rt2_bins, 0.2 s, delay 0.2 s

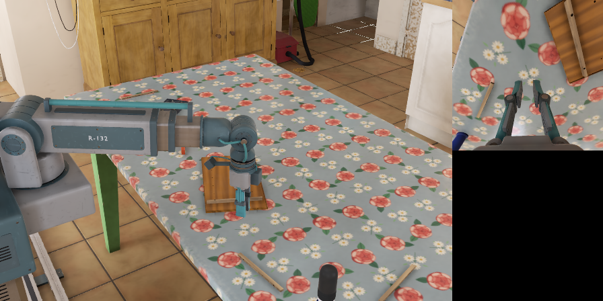R 503 -260 75, 0 0 -100, 79 61 0, 20. Base. Camera -121 -1232 914, 44 75 -50, 86 -52 -2

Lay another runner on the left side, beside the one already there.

0 117 102 129 127 127 102 202 128 128 128
